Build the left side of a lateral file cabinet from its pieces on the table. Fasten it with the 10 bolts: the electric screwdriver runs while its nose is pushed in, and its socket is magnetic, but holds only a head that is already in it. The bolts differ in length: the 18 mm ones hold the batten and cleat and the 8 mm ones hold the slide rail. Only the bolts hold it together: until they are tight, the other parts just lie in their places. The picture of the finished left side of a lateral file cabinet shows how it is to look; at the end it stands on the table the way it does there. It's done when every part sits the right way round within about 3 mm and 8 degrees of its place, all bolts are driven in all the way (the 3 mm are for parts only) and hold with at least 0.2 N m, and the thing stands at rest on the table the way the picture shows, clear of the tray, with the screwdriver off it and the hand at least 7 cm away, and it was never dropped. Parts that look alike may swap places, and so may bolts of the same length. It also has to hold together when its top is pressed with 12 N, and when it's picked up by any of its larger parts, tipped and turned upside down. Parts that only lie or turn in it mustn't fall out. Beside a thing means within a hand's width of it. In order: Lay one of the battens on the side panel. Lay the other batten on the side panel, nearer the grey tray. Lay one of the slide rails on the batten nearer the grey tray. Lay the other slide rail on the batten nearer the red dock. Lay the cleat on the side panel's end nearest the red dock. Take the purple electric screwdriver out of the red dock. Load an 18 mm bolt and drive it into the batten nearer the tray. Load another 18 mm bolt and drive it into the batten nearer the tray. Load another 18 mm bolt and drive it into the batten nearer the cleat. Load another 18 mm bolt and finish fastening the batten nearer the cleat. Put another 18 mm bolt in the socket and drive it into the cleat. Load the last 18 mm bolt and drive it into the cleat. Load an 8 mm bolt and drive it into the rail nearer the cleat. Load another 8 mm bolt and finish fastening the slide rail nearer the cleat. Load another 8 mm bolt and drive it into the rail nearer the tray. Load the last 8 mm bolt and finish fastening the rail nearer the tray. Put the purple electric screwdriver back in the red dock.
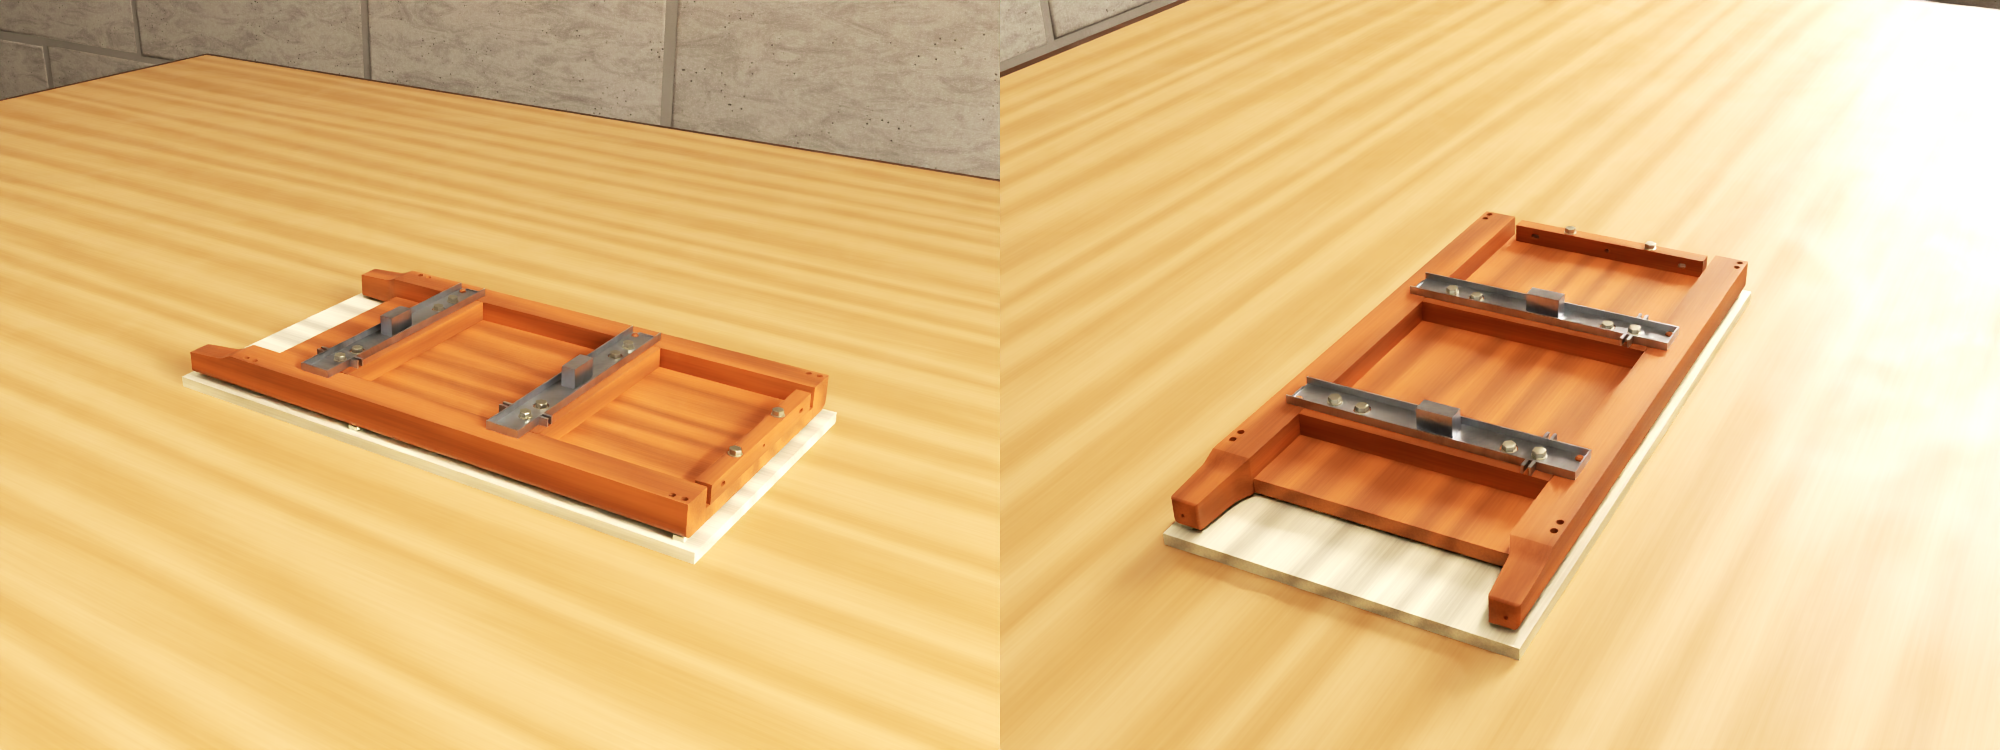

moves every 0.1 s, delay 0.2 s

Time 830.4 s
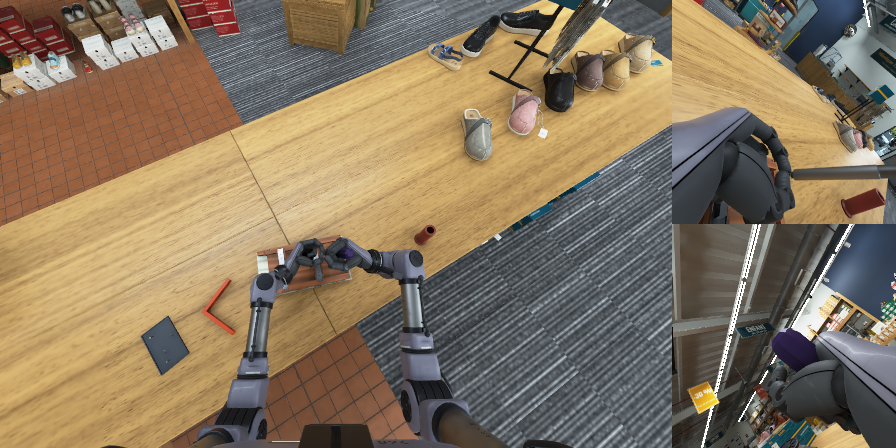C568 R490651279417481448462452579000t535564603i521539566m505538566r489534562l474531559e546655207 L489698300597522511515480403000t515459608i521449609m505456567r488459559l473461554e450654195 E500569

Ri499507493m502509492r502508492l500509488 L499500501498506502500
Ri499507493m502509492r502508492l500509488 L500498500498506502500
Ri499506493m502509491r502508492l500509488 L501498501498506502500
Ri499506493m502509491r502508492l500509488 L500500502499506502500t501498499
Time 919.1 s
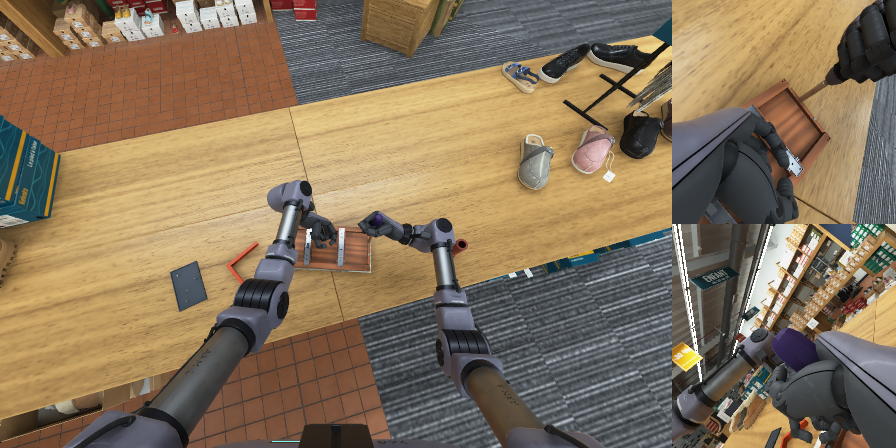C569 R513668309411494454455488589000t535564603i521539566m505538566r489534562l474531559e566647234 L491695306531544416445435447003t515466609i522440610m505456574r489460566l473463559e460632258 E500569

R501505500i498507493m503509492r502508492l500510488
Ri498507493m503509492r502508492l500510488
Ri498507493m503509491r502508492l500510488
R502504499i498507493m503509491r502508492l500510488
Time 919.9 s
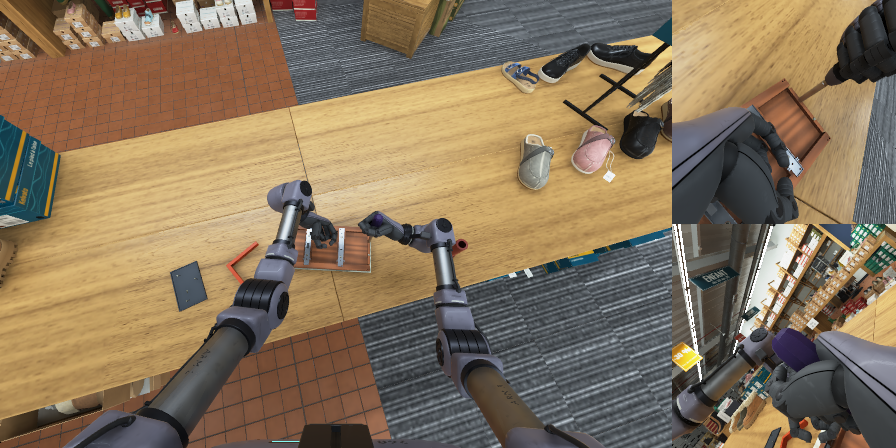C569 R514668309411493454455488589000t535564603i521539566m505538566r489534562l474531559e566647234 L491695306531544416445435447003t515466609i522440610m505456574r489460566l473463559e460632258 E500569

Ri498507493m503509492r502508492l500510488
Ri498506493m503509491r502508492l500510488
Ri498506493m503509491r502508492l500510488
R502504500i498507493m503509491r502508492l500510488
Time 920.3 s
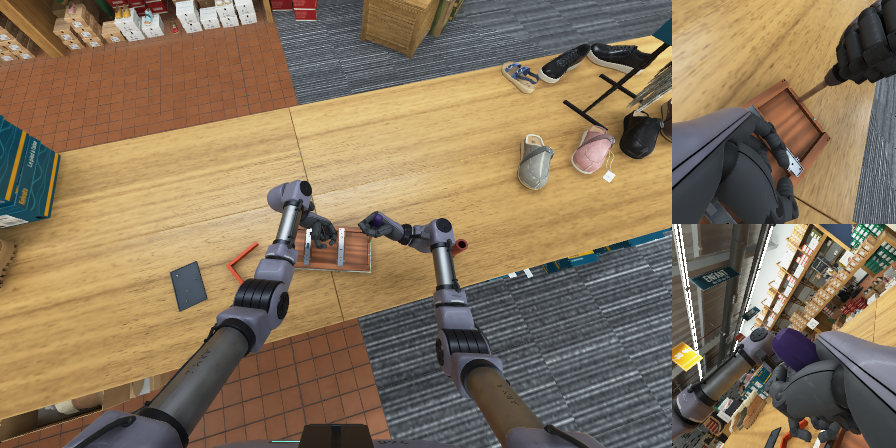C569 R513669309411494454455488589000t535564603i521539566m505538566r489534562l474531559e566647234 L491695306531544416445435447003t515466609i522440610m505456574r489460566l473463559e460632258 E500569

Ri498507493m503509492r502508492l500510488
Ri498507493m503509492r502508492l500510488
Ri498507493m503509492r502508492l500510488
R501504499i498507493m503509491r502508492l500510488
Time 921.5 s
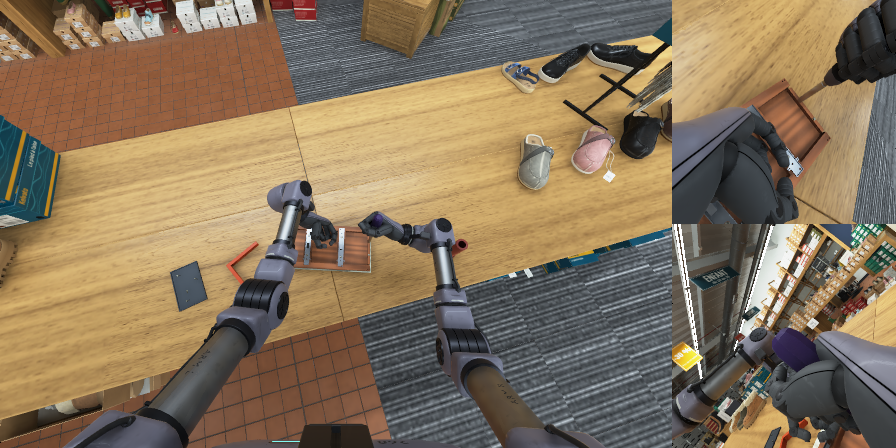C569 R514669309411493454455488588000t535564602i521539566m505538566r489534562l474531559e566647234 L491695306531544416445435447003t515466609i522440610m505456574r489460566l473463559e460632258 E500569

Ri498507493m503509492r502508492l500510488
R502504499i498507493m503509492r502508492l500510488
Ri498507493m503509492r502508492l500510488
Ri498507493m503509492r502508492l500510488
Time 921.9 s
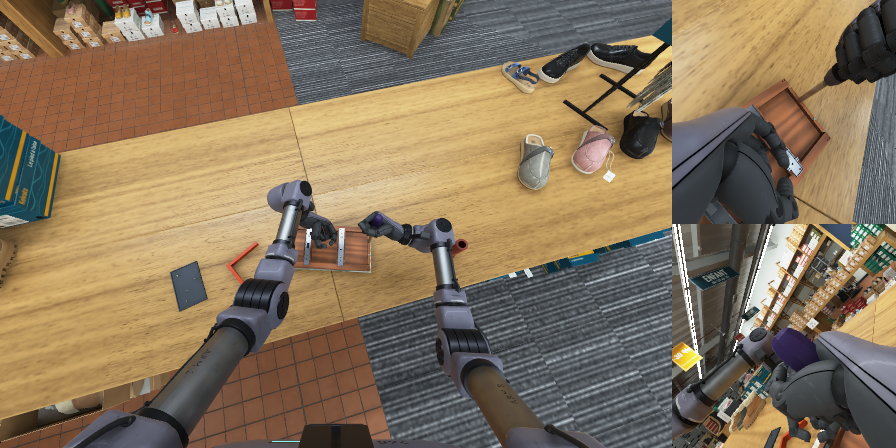C569 R513669309411494454455489589000t535564602i521539566m505538566r489534562l474531559e566647234 L491695306531544416445435447003t515466609i522440610m505456574r489460566l473463559e460632258 E500569

Ri498507493m503509492r502508492l500510488 L501500500
R501505500i498507493m503509492r502508492l500510488
Ri498507493m503509492r502508492l500510488
Ri498507493m503509491r502508492l500510488
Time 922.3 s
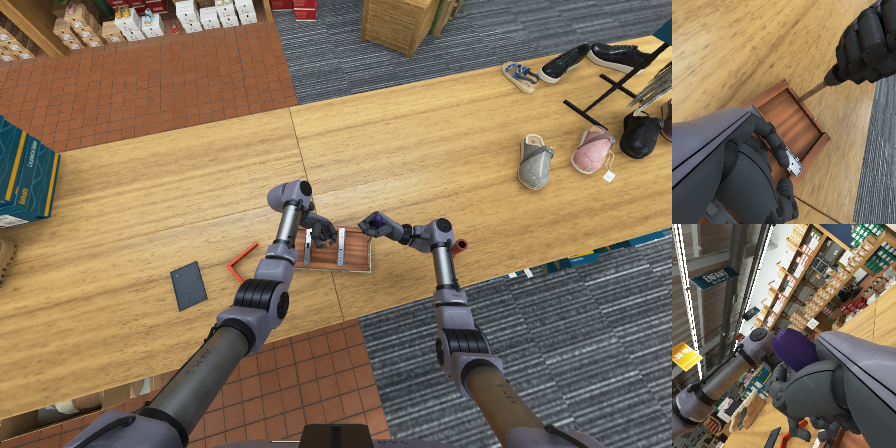C569 R514669309411494454455488589000t535564602i521539566m505538566r489534562l474531559e566647234 L491695306531544416445435447003t515466609i522440610m505456574r489460566l473463559e460632258 E500569

R502505499i498507493m503509491r502508492l500510488
Ri498507493m503509491r502508492l500510488
Ri498507493m503509492r502508492l500510488
Ri498507493m503509492r502508492l500510488
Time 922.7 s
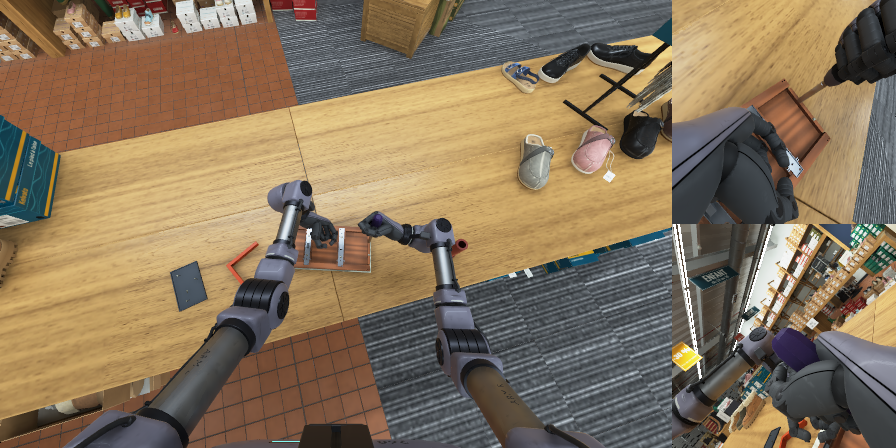C569 R513669309411494454455489589000t535564602i521539566m505538566r489534562l474531559e566647234 L491695306531544416445435447003t515466609i522440610m505456574r489460566l473463559e460632258 E500569

Ri498507493m503509492r502508492l500510488
Ri498507493m503509491r502508492l500510488
Ri498507493m503509491r502508492l500510488
Ri498507493m503509491r502508492l500510488
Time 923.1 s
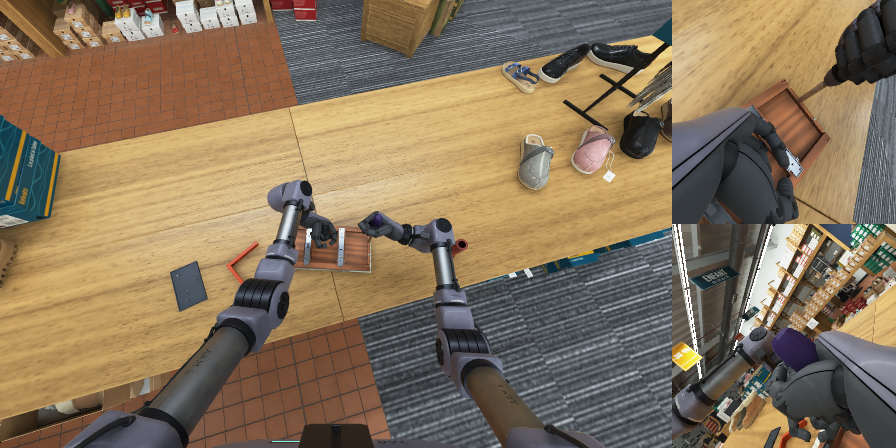C569 R513669309411494454455488589000t535564602i521539566m505538566r489534562l474531559e566647234 L491695306531544416445435447003t515466609i522440610m505456574r489460566l473463559e460632258 E500569

Ri498507493m503509492r502508492l500510488
Ri498507493m503509492r502508492l500510488
Ri498507493m503509492r502508492l500510488
Ri498507493m503509492r502508492l500510488
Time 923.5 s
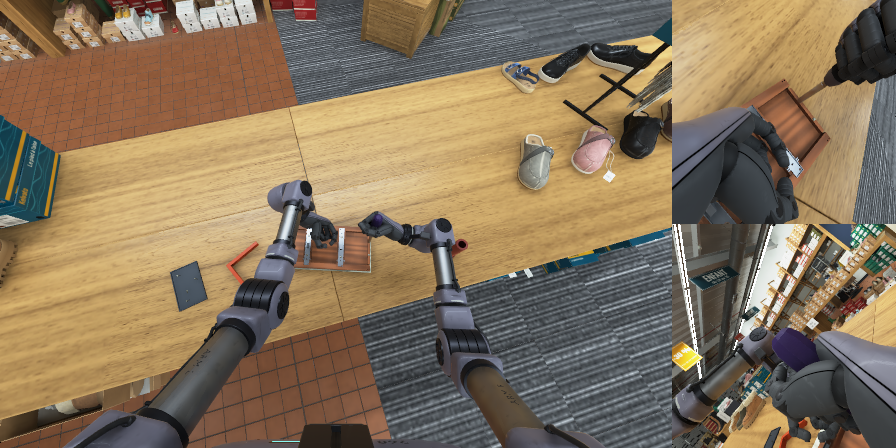C569 R513669309411494454455488589000t535564602i521539566m505538566r489534562l474531559e566647234 L491695306531544416445435447003t515466609i522440610m505456574r489460566l473463559e460632258 E500569

Ri498507493m503509491r502508492l500510488
Ri498507493m503509491r502508492l500510488
Ri498507493m503509491r502508492l500510488
Ri498507493m503509492r502508492l500510488
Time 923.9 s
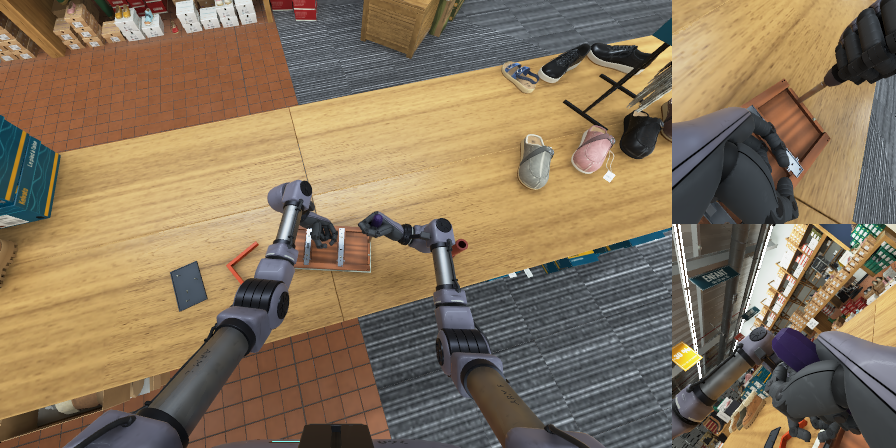C569 R513669309411494454455488589000t535564602i521539566m505538566r489534562l474531559e566647234 L491695306531544416445435447003t515466609i522440610m505456574r489460566l473463559e460632258 E500569

Ri498507493m503509492r502508492l500510488
Ri498507493m503509492r502508492l500510488
Ri498507493m503509492r502508492l500510488
Ri498507493m503509491r502508492l500510488
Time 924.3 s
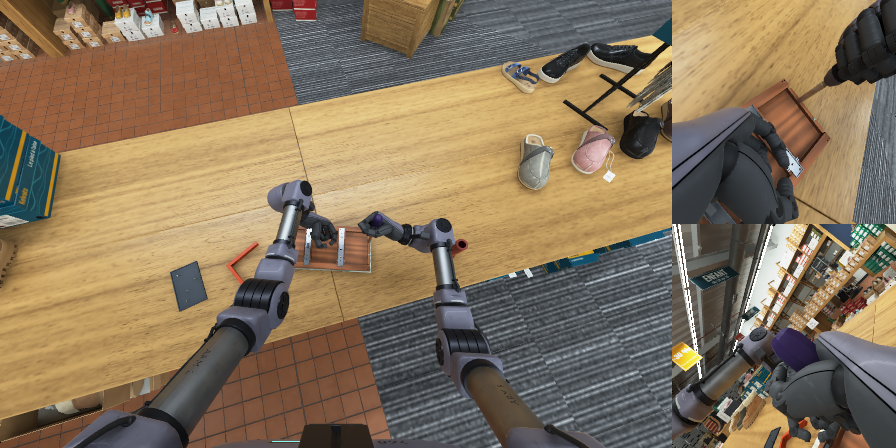C569 R513669309411494454455488589000t535564602i521539566m505538566r489534562l474531559e566647234 L491695306531544416445435447003t515466609i522440610m505456574r489460566l473463559e460632258 E500569

Ri498507493m503509491r502508492l500510488
Ri498507493m503509491r502508492l500510488
Ri498507493m503509492r502508492l500510488
Ri498507493m503509492r502508492l500510488
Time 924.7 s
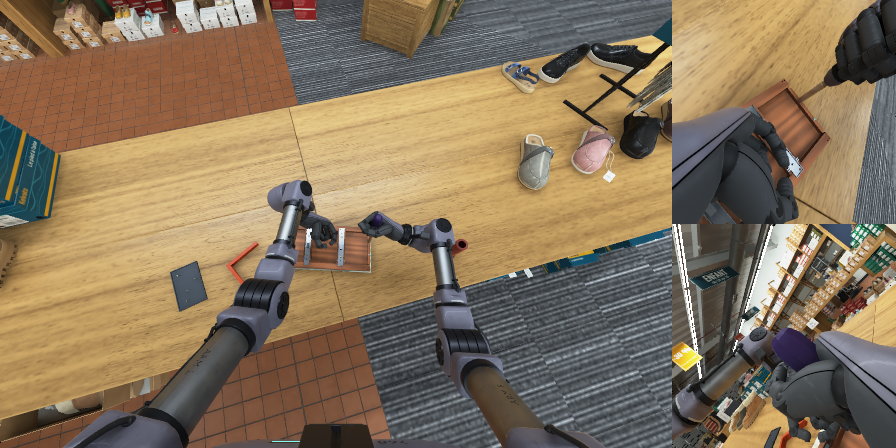C569 R513669309411494454455488589000t535564602i521539566m505538566r489534562l474531559e566647234 L491695306531544416445435447003t515466609i522440610m505456574r489460566l473463559e460632258 E500569

Ri498507493m503509492r502508492l500510488
Ri498507493m503509492r502508492l500510488
Ri498507493m503509491r502508492l500510488
Ri498507493m503509491r502508492l500510488
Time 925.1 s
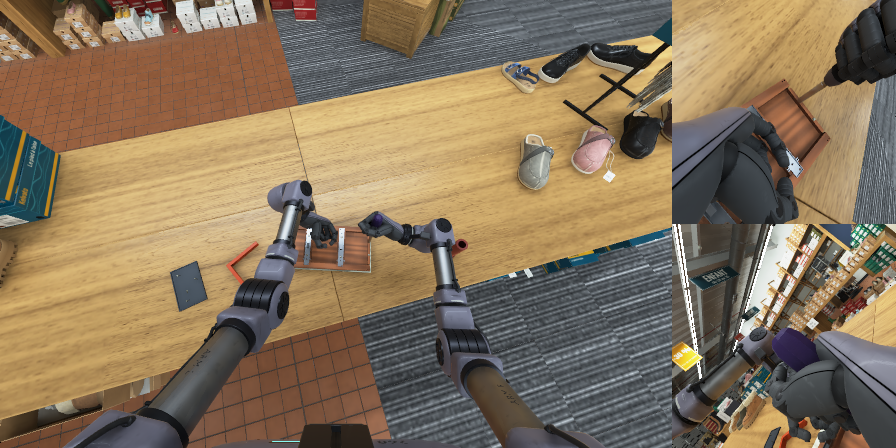C569 R513669309411494454455488589000t535564602i521539566m505538566r489534562l474531559e566647234 L491695306531544416445435447003t515466609i522440610m505456574r489460566l473463559e460632258 E500569

Ri498507493m503509491r502508492l500510488
R502503499i498507493m503509492r502508492l500510488 L493499499t500499499i500501499
R502501500i498507493m503509492r502508492l500510488 L482497496501499500500t501496498i500504498m500500499r500500499l500500499
R504499498502500502500i498507493m503509492r502508492l500509488 L470497492503493500500t501494497i500506497m500500497r500500497l500500497
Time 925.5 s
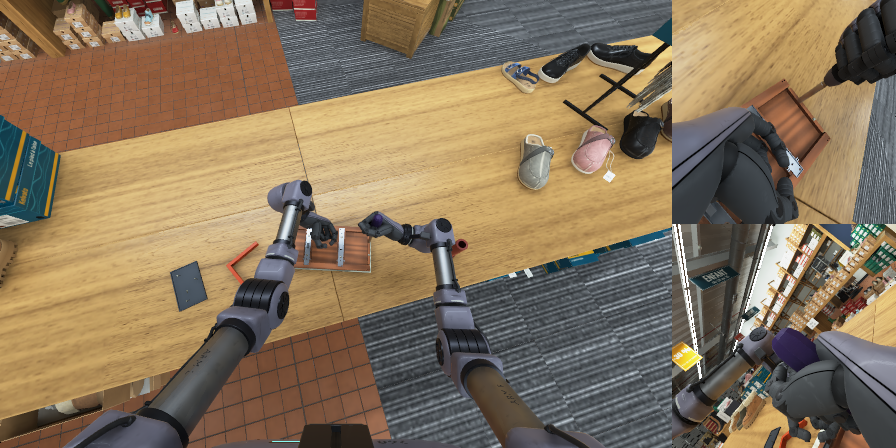C569 R513669309411494454455488589000t535564602i521539566m505538566r489534562l474531559e566647234 L491695306531544416445435447003t515466609i522440610m505456574r489460566l473463559e460632258 E500569

R507500494504500504500i498507493m503509491r502508492l500510488 L461498488505483501500t501494498i500506497
R511501491506500506500i498507493m503509491r502508492l500510488 L455499485507476503500m500500497r500500497l500500497
R514502489507500508500i498507493m503509491r502508492l500509488 L451501483509472504500t499504502i500497502m500501500r500500499l500500499
R515502487508500508500i498507493m503509492r502508492l500509488 L451502482509470505500t499504502i500496503m500500503r500500504l500500503
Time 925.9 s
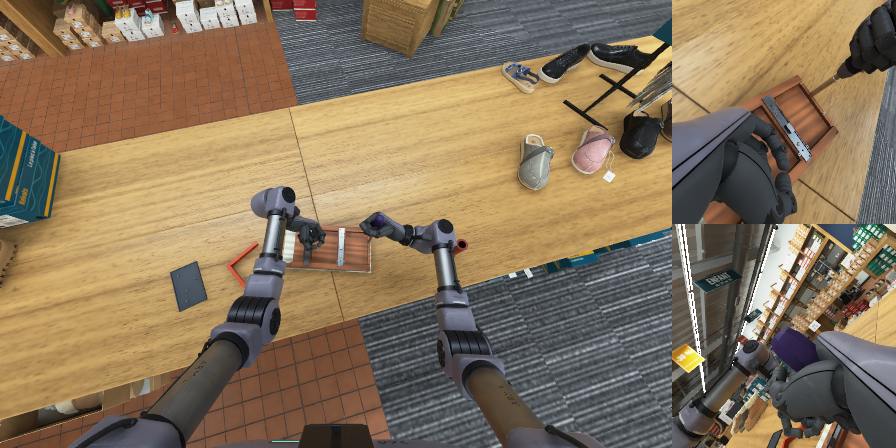C569 R517666308411492454456485589000t535564602i521539566m505538566r489534562l474531559e569645233 L482693304540548422453438438000t516461606i522446607m505456572r489460563l473463557e456639247 E500569

R515503487508500508500i498507493m503509492r502508492l500509488 L450504480508468506500r500500504
R514504487508499508500i498507493m503509492r502508492l500509488 L450505481508468507500
R514504489507499508500i498507493m503509492r502508492l500509488 L452505482507469508500
R513504491506500507500i498507493m503509491r502508492l500509488 L452505482506469509500
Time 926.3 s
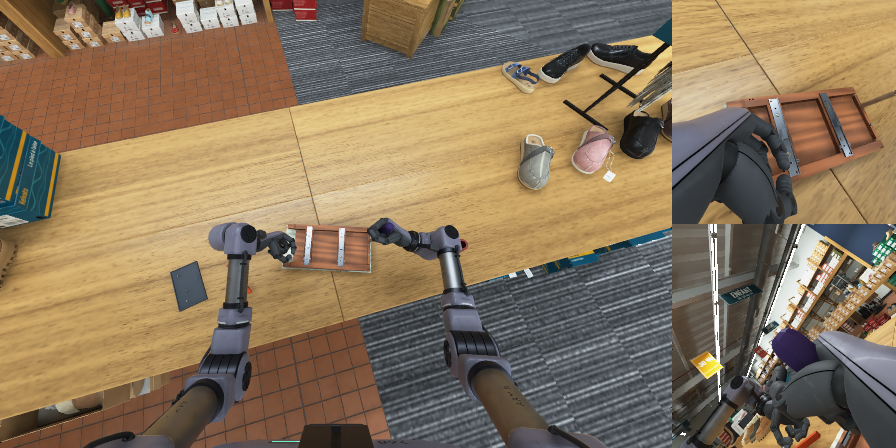C569 R520668303413487453458471586000t535564602i521539566m505538566r489534562l474531559e570646233 L460696297563561453491445417000t516464608i522443609m505457573r489460565l473463558e437651218 E500569

R510502493505500505500i498507493m503509491r502508492l500509488 L454506482505469509500
R507500495504500503500i498507493m503509491r502508492l500509488 L454507482505469510500
R504497498502500502500i498507493m503509492r502508492l500509488 L455508482504469511500
R502493500i498507493m503509492r502508492l500509488 L455508483502468511500
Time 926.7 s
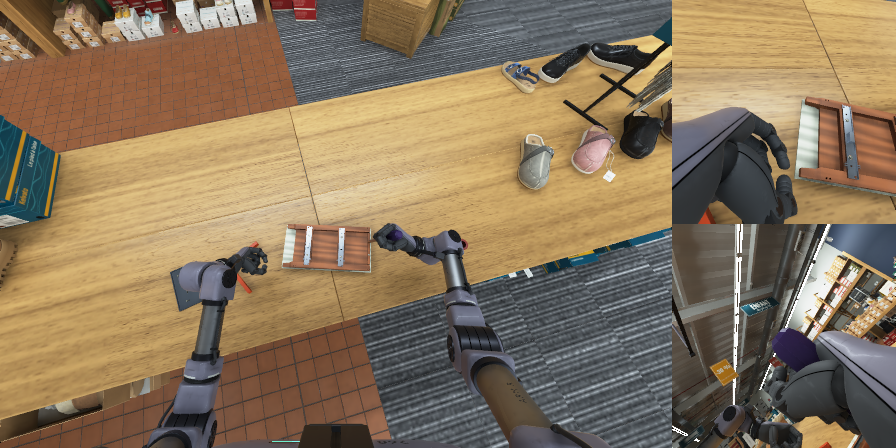C569 R525668299414482451461459583000t535564602i521539566m505538566r489534562l474531559e572645236 L439698290568573490536455419000t516464608i522443609m505456574r489460566l473463559e424649193 E500569

R501490500i498507493m503509492r502508492l500509488 L454508482500468511500
R497486499i498507493m503509491r502508492l500509488 L454508482499469512500
R488481497i498507493m503509491r502508492l500509488 L455508483498469512500
R477477494501500500500i498507493m503509491r502508492l500509488 L457508485497468512500
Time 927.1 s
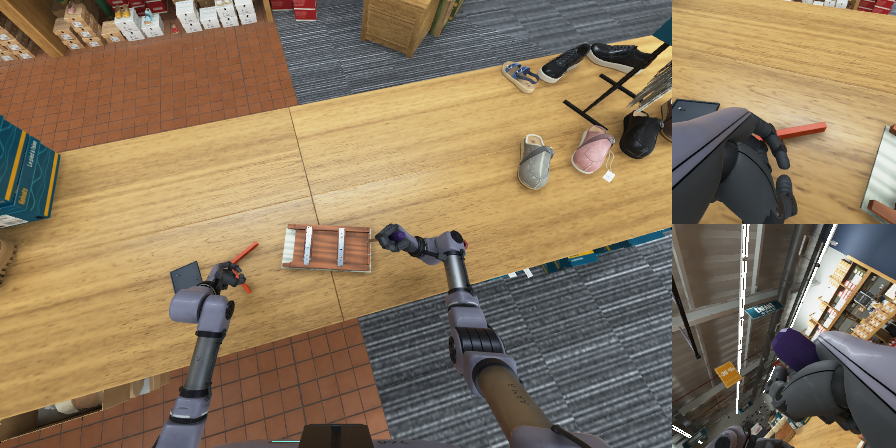C569 R528664298415481451462457582000t535564602i521539566m505538566r489534562l474531559e575644234 L421700284553583520575465444000t516464608i522443609m505456574r489460566l473463559e424643178 E500569

R467477493502499501500i498507493m503509491r502508492l500509488 L458510485495468511500
R461478492i498507493m503509492r502508492l500509488 L458511485494468510500
R456479492502499500500i498507493m503509492r502508492l500509488 L456511485492468510500
R456482490502499500500i498507493m503509492r502508492l500509488 L457512486491469509500
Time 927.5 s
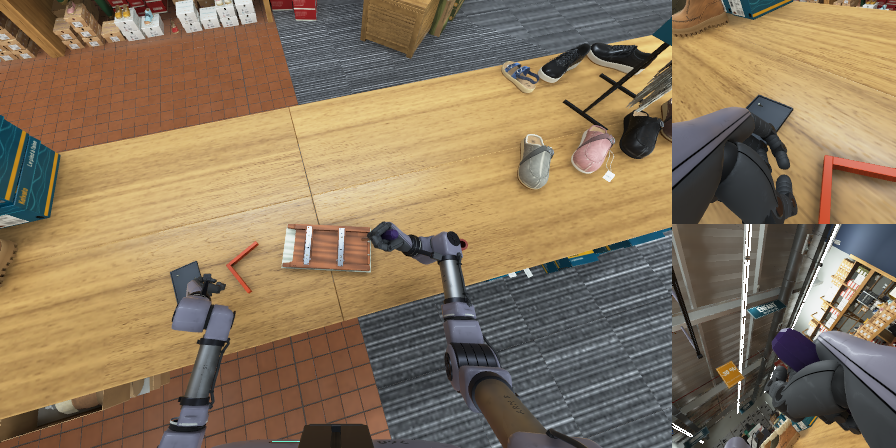C569 R520655296415481450462456581000t535564602i521539566m505538566r489534562l474531559e571647226 L401703277526590534596478485000t516464608i522443609m505456574r489460566l473463559e424642176 E500569

R458483491502499501500i498507493m503509491r502508492l500509488 L459514488491470507500
R463484493i498507493m503509491r502508492l500509488 L464514489492474506500
R471488495501499500500i498507493m503509491r502508492l500509488 L472512492495483504500
R482493496502499500500i498507493m503509492r502508492l500509488 L482510495497493502500
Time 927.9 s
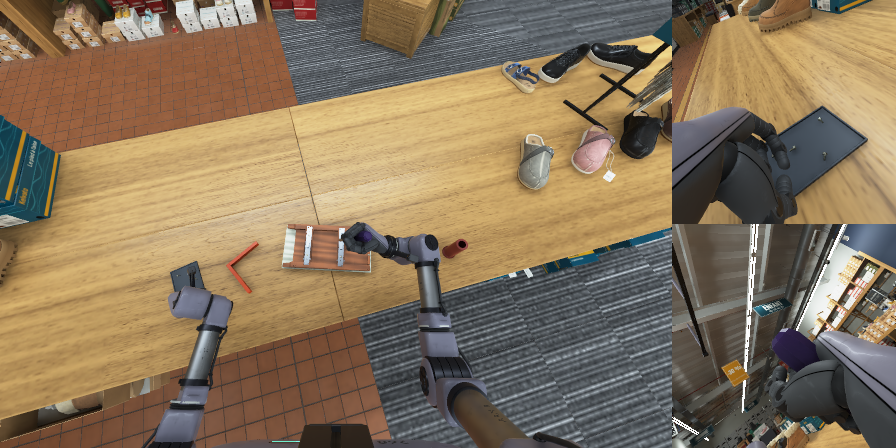C569 R501647292416481448461454580000t535564602i521539566m505538566r489534562l474531559e557649220 L382709271501596529594490531000t516464608i522443609m505456574r489460566l473463559e421644186 E500569

R491497498i498507493m503509492r502508492l500509488 L491507498
R496499499i498507493m503509492r502508492l500509488 L497504501
R499499500i498507493m503509491r502508492l500509488
Ri498507493m503509491r502508492l500509488
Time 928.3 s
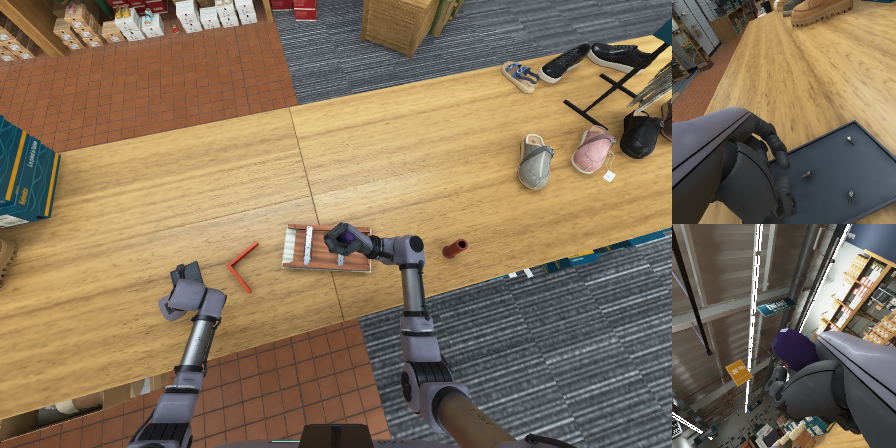C569 R489645289417481447461452579000t535564602i521539566m505538566r489534562l474531559e547651218 L371715267493597523589495546000t516464608i522443609m505456574r489460566l473463559e416646191 E500569

Ri498507493m503509491r502508492l500509488
Ri498507493m503509492r502508492l500509488
Ri498507493m503509492r502508492l500509488
Ri498507493m503509492r502508492l500509488
Ri498507493m503509491r502508492l500509488
Ri498507493m503509491r502508492l500509488
Ri498506493m503509491r502508492l500509488
Ri498506493m503509491r502508492l500509488
Ri498507493m503509492r502508492l500509488
Ri498507493m503509492r502508492l500509488
Ri498507493m503509492r502508492l500509488
Ri498507493m503509491r502508492l500509488
Ri498507493m503509491r502508492l500509488
Ri498506493m503509491r502508492l500509488
Ri498506493m503509492r502508492l500509488
Ri498507493m503509492r502508492l500509488
Ri498507493m503509492r502508492l500509488
Ri498507493m503509491r502508492l500509488
Ri498506493m503509491r502508492l500509488
Ri498506493m503509491r502508492l500509488
Ri498507493m503509492r502508492l500509488
Ri498507493m503509492r502508492l500509488
Ri498507493m503509492r502508492l500509488
Ri498506493m503509491r502508492l500509488
Ri498506493m503509491r502508492l500509488
Ri498507493m503509491r502508492l500509488
Ri498507493m503509492r502508492l500509488
Ri498507493m503509492r502508492l500509488
Ri498506493m503509492r502508492l500509488
Ri498506493m503509491r502508492l500509488
Ri498507493m503509491r502508492l500509488
Ri498507493m503509491r502508492l500509488
Ri498507493m503509492r502508492l500509488
Ri498506493m503509492r502508492l500509488
Ri498506493m503509492r502508492l500509488
Ri498507493m503509491r502508492l500509488
Ri498507493m503509491r502508492l500509488
Ri498507493m503509491r502508492l500509488
Ri498506493m503509492r502508492l500509488
Ri498506493m503509492r502508492l500509488
Ri498506493m503509492r502508492l500509488 L500501501
Ri498507493m503509491r502508492l500509488 L497507505
Ri498507493m503509491r502508492l500509488 L495512509
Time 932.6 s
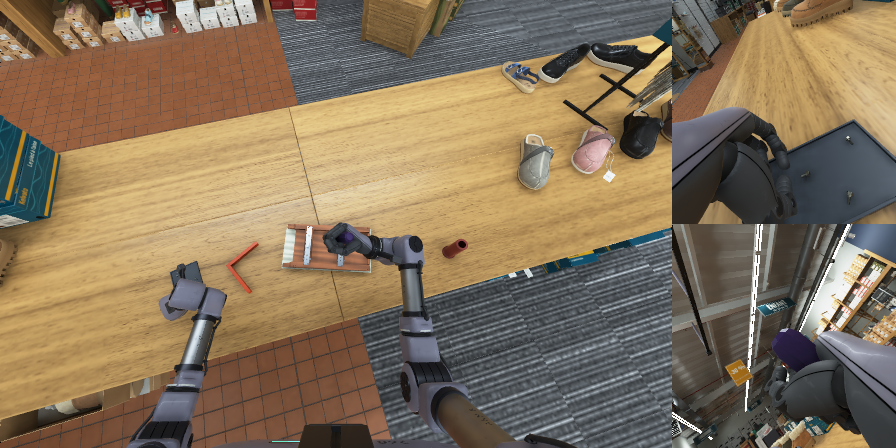C569 R489645289417481447461452579000t535564602i521539566m505538566r489534562l474531559e546651218 L371715268493597523589496546000t516464608i522443609m505456574r489460566l473462559e416646191 E500569

Ri498506493m503509491r502508492l500509488 L495512509
Ri498506493m503509492r502508492l500509488 L497510505
Ri498506493m503509492r502508492l500509488 L499507502
Ri498507493m503509492r502508492l500509488 L500504500
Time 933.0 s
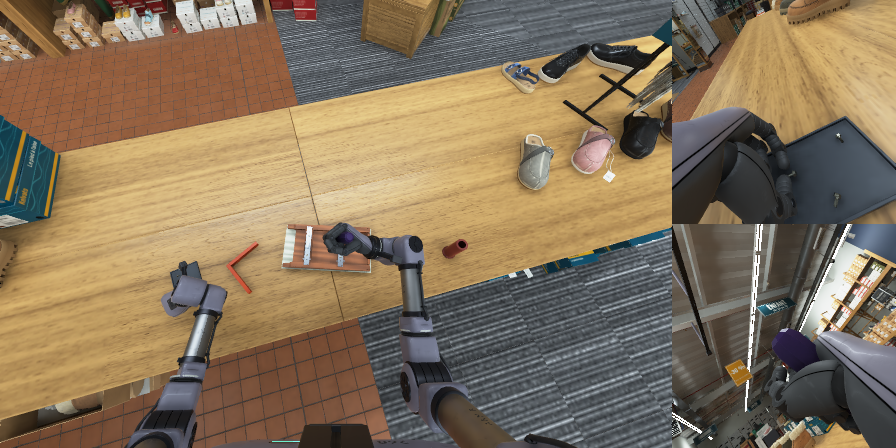C569 R489645289417481447461452579000t535564602i521539566m505538566r489534562l474531559e546651218 L369720271493597523589496546000t516464608i522443609m505456574r489460566l473463559e416647196 E500569

Ri498507493m503509491r502508492l500509488
Ri498507493m503509491r502508492l500509488 Lt500501501
Ri498506493m503509491r502508492l500509488 Lt500499501i500501501
Ri498506493m503509492r502508492l500509488 Lt500496501i500504501
Ri498506493m503509492r502508492l500509488
Ri498507493m503509492r502508492l500509488 Li500505500
Ri498507493m503509491r502508492l500509488 Lt500497501i500504500
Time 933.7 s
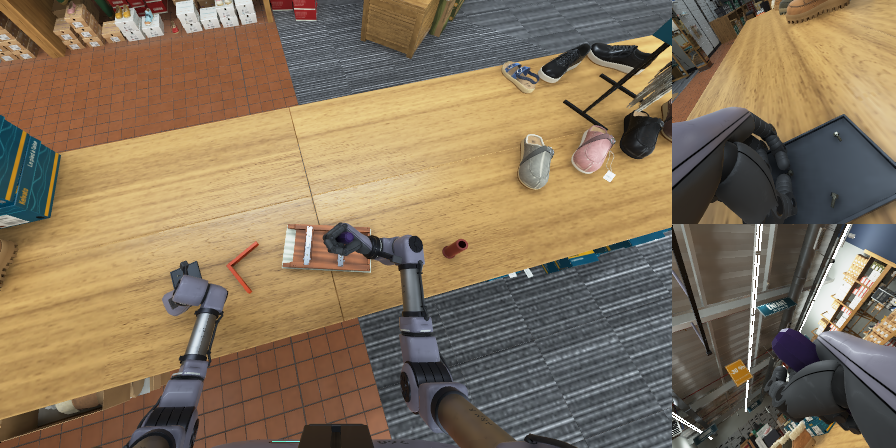C569 R489645289417481447461452579000t535564602i521539566m505538566r489534562l474531559e546651218 L369721271493597523589496546000t516463608i522445609m505456574r489460566l473462559e417647197 E500569

Ri498507493m503509491r502508492l500509488 Li500501500
Ri498506493m503509491r502508492l500509488 Lt500500499i500501499
Ri498506493m503509492r502508492l500509488 L501502500t500499498i500503497m500500497r500500497l500500498
Ri498506493m503509492r502508492l500509488 L500501500
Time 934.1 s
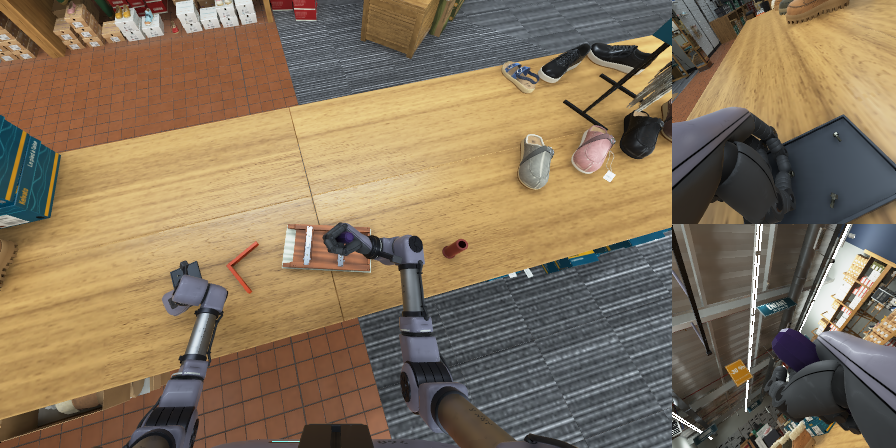C569 R489645289417481447461452579000t535564602i521539566m505538566r489534562l474531559e546651218 L369721271493597523589496546000t516460608i521448610m505456574r489460566l473463559e417647197 E500569

Ri498507493m503509492r502508492l500509488 L501498499t500498499m500500497r500500497l500500497
Ri498507493m503509491r502508492l500509488 L501495499i500503499m500500497r500500497
Ri498506493m503509491r502508492l500509488 L500492500m500500497l500500498
Ri498506493m503509491r502508492l500509488 L500491501m500500497r500500497l500500498
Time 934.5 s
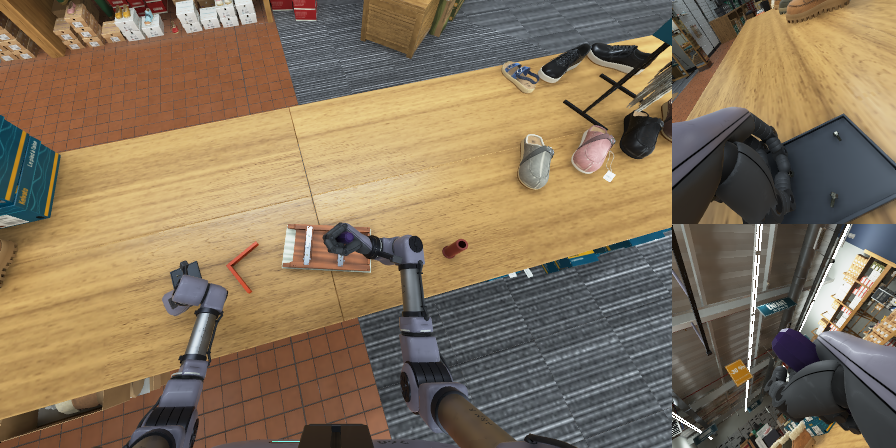C569 R491643290417481447461452579000t535564602i521539566m505538566r489534562l474531559e548649218 L371719271493597523589496546000t516460607i521448609m505456571r489460563l473462557e419646197 E500569

Ri498506493m503509492r502508492l500509488 L500494501m500500497r500499498
Ri498507493m503509492r502508492l500509488 Lt501497499m500500497r500499498l500499498
Ri498507493m503509492r502508492l500509488
Ri498507493m503509491r502508492l500509488 Lr500499499
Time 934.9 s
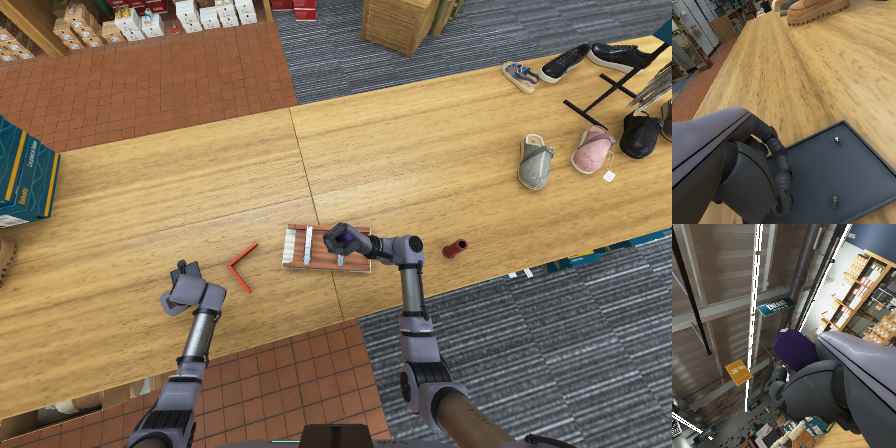C569 R489645289417481447461452579000t535564602i521539566m505538566r489534562l474531559e546651218 L369717271493597523589496546000t515460607i521449609m505456567r489460560l473462555e416647196 E500569

Ri498506493m503509491r502508492l500509488 Ll500499499
Ri498506493m503509491r502508492l500509488
Ri498506493m503509492r502508492l500509488
Ri498507493m503509492r502508492l500509488
Ri498507493m503509492r502508492l500509488
Ri498507493m503509491r502508492l500509488
Ri498506493m503509491r502508492l500509488
Ri498506493m503509491r502508492l500509487
Ri498506493m503509492r502508492l500509487 L502498501500500499500
Ri498507493m503509492r502508492l500509488 L508492503500501498500
Ri498507493m503509492r502508492l500509488 L516486506499504495500
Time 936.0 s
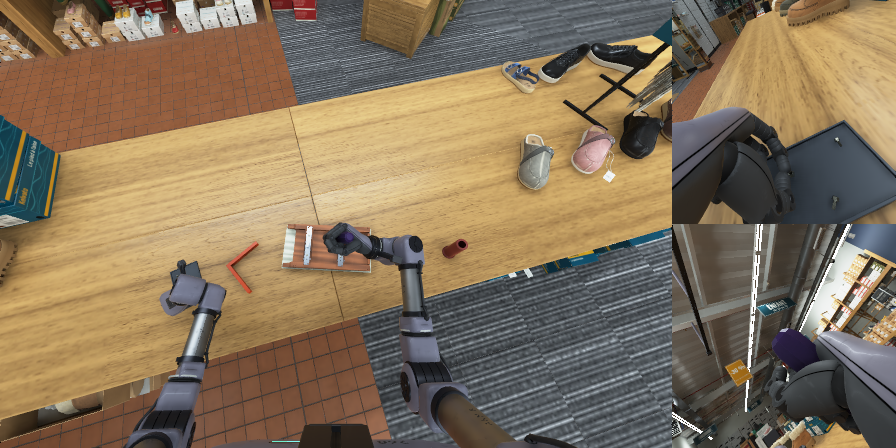C569 R489645289417481447461452579000t535564602i521539566m505538566r489534562l474531559e546651218 L369717271493597523589496546000t515460607i521449609m505456565r488458558l472461553e416647196 E500569

Ri498507493m503509491r502508492l500509488 L525485510498510487500i500503498
Ri498507493m503509491r502508492l500509488 L531486513498517479500
Ri498507493m503509491r502508492l500509488 L535487515500521475500
Ri498507493m503509492r502508492l500509488 L536490515502522475500
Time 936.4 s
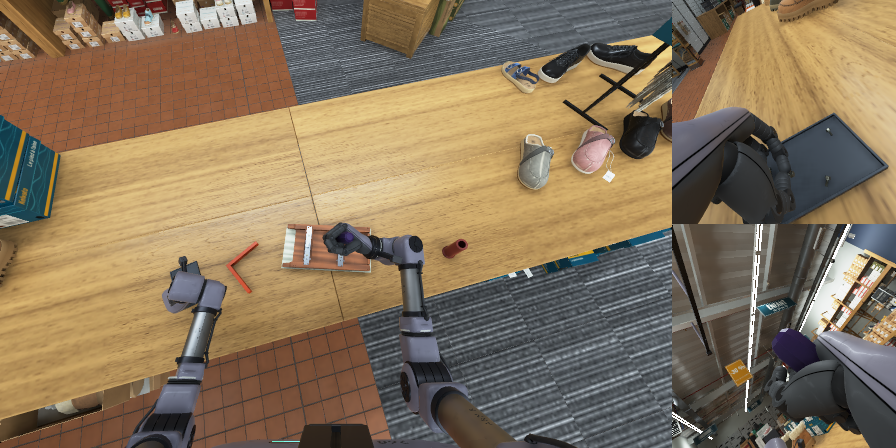C569 R489645289417481447460452579000t535564602i521539566m505538566r489534562l474531559e546651218 L376713273504598522591488540000t515460607i521449609m505456565r488458558l472461553e415647194 E500569

Ri498507493m503509492r502508492l500509488 L540492517504523475500
Ri498507493m503509492r502508492l500509488 L543492518507524476500
Ri498507493m503509492r502508492l500509488 L544491519511523477500
Ri498506493m503509492r502508492l500509488 L546491518514522478500
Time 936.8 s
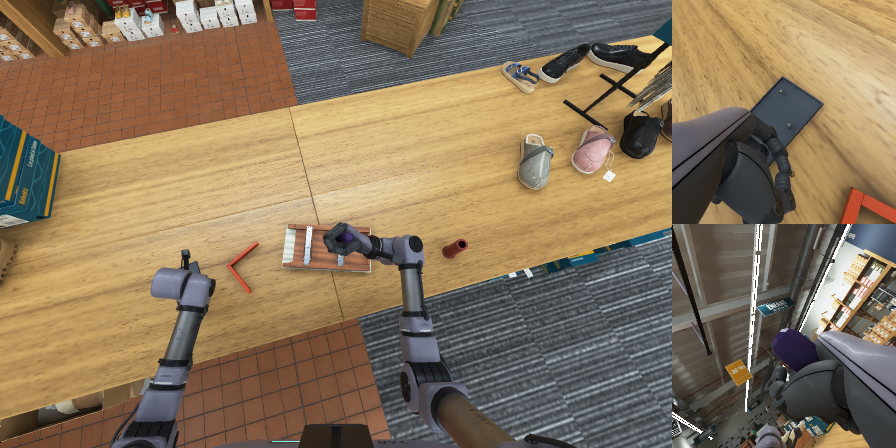C569 R491643290417481447461452579000t535564602i521539566m505538566r489534562l474531559e548649218 L396706280544588516588454509000t515460607i521449609m505456565r488458558l472461553e411642193 E500569

Ri498506493m503509491r502508492l500509488 L544491518516520480500
Ri498507493m503509491r502508492l500509488 L544491518518520481500
Ri498507493m503509491r502508492l500510488 L543493518520517483500
Ri498507493m503509492r502508492l500510488 L544494518522515485500
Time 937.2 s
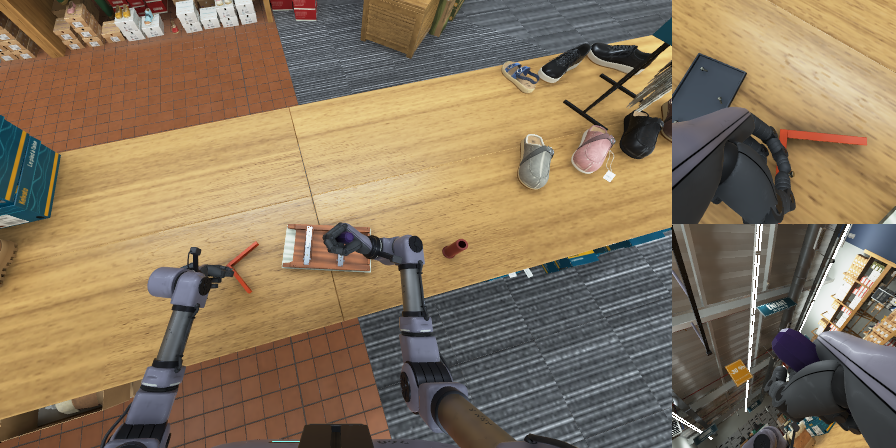C569 R489645289417481447461452579000t535564602i521539566m505538566r489534562l474531559e546651218 L414703288573567512567432472000t515460607i521449609m505456565r488458558l472461553e406643193 E500569

Ri498507493m503509492r502508492l500510488 L546494518523512487500
Ri498507493m503509492r502508492l500510488 L548494518524509488500
Ri498507493m503509492r502508492l500510488 L548494517525507490500
Ri498506493m503509492r502508492l500510488 L548494516525505492500
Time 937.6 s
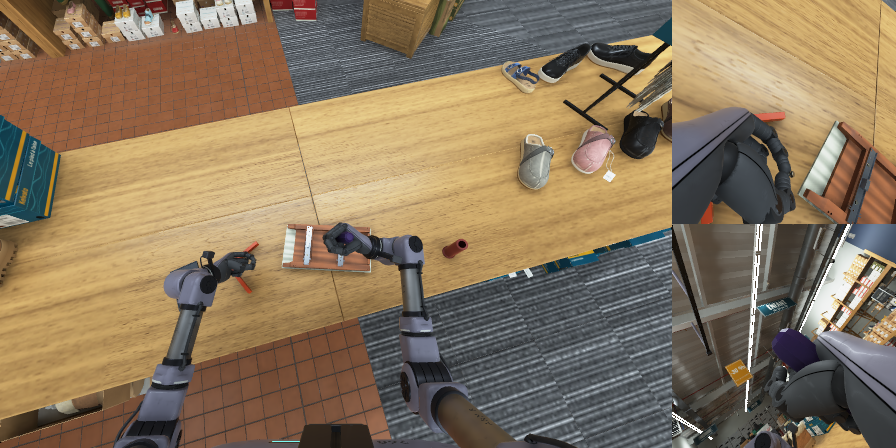C569 R489645289417481447461452579000t535564602i521539566m505538566r489534562l474531559e546651218 L434700295588546510542434437000t515460607i521449609m505456565r488458558l472461553e412645193 E500569

Ri498506493m503509491r502508492l500510488 L548495516524502493500
Ri498507493m503509491r502508492l500510488 L548496517523499494500
Ri498507493m503509491r502508492l500510488 L547497516522497496500
Ri498507493m503509492r502508492l500510488 L548497514522495497500
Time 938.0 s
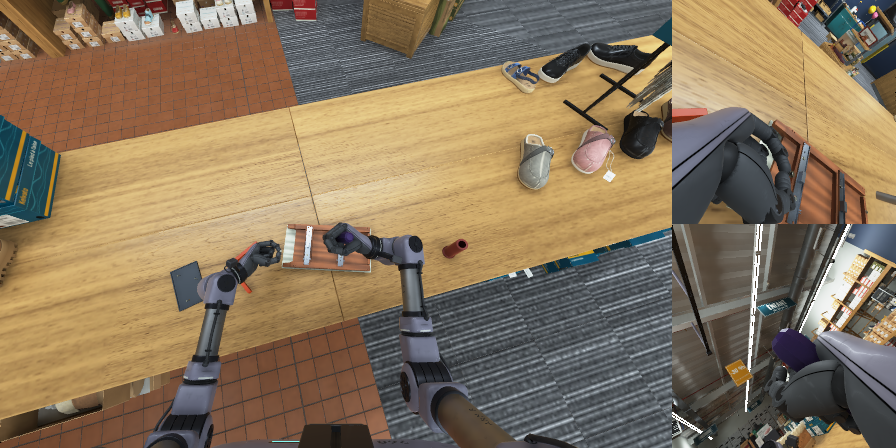C569 R489645289417481447461452579000t535564602i521539566m505538566r489534562l474531559e546651218 L456696303594530516528457414000t515460607i521449609m505456565r488458558l472461553e426650194 E500569

Ri498507493m503509492r502508492l500510488 L547498512519494498500
Ri498507493m503509492r502508492l500510488 L544498510515494499500
Ri498506493m503509492r502508491l500510488 L535498508508496500500
Ri498506493m503509492r502508491l500510488 L523499505502499500500
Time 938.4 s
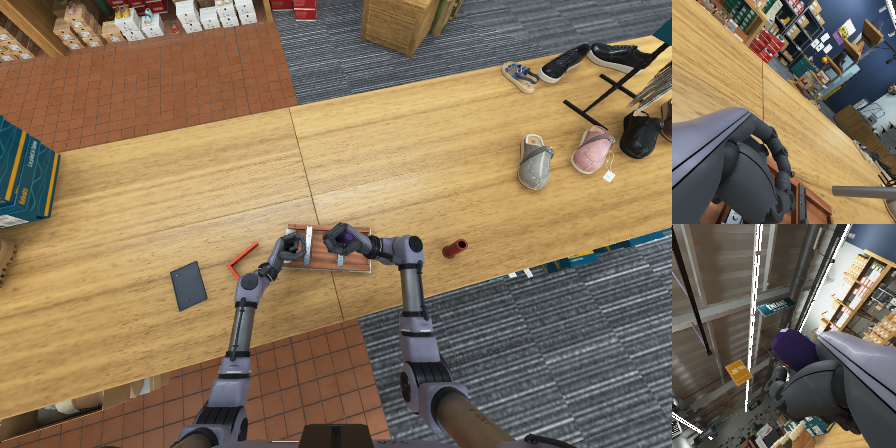C569 R489645289417481447461452579000t535564602i521539566m505538566r489534562l474531559e546651218 L476694309594518530532484407000t515460607i521449609m505456565r488458558l472461553e442651197 E500569

Ri498507493m503509491r502508492l500510488 L513500502
Ri498507493m503509491r502508492l500510488 L505501501
Ri498507493m503509491r502508492l500510488 L501501500
Ri498507493m503509492r502508492l500510488
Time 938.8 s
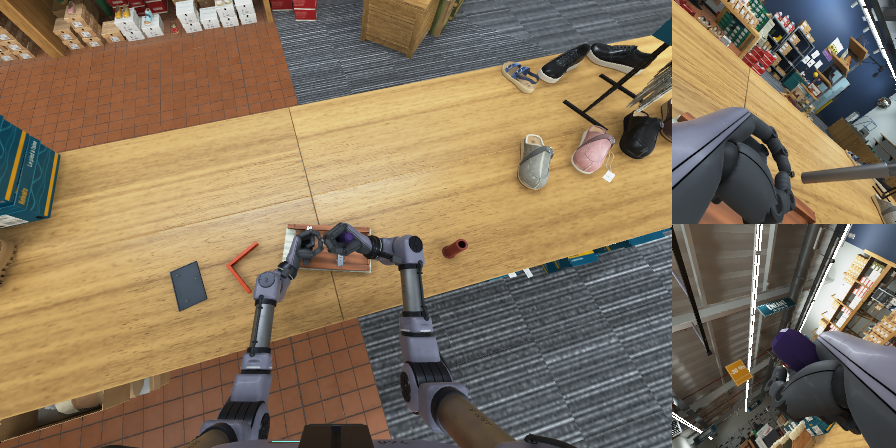C569 R489645289417481447461452579000t535564602i521539566m505538566r489534562l474531559e546651218 L487694312593516534535491407000t515460607i521449609m505456565r488458558l472461553e452651199 E500569

Ri498507493m503509492r502508492l500510488 Lt502497499
Ri498507493m503509492r502508492l500510488
Ri498507493m503509492r502508492l500510488
Ri498507493m503509492r502508492l500510488
